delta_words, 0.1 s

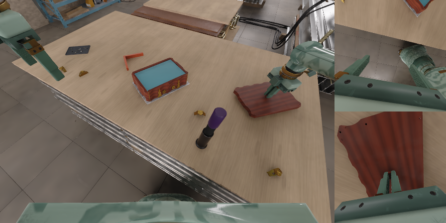R 493 479 421, 0 100 0, 23 0 -97, 8. L -320 213 281, 0 100 0, 86 0 -50, 110. Base. Head 0 56. Camera 524, 0 83 56, 100 0 0

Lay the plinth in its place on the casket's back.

R left 1 up 42 away 2 tipaway 0 close 7 L left 1 near 1 tipaway 0 B500500500 E501500
